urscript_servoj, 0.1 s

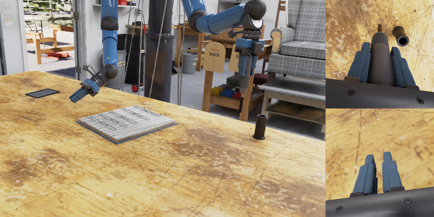R joints -44 7 51 -74 -54 -70, 496 -54 802, 81 -29 -51, -34 -94 0, 14. L joints 64 31 77 0 -108 -3, 314 691 1021, 0 -1 -100, -87 48 0, 31. Torso joints 810. Base. Camera 1426 1058 1244, -79 -52 -32, -56 83 5
servoj([-0.7671, 0.1170, 0.8827, -1.2925, -0.9360, -1.2150]) # right
rq_move(216) # right
servoj([1.1161, 0.5361, 1.3506, 0.0038, -1.8908, -0.0500]) # left
rq_move(170) # left
set_torso([0.810])
set_base([0.000, 0.000, 0.0000])

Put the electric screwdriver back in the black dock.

servoj([1.1921, 0.6151, 1.2417, 0.0019, -1.8570, -0.0257]) # left
rq_move(255) # left
set_base([0.000, 0.000, -0.0002])
